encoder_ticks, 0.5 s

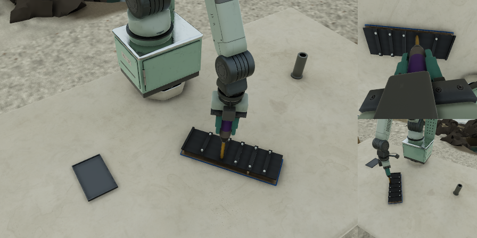R joints -3 37 -4 112 5 31 35, 447 -35 166, -1 0 -100, -63 -77 1, 33. Camera 944 -500 898, -59 36 -72, 53 85 -1
2017,2470,2001,3326,2100,2396,2445,33

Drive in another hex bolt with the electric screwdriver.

2019,2475,2003,3328,2102,2389,2443,0
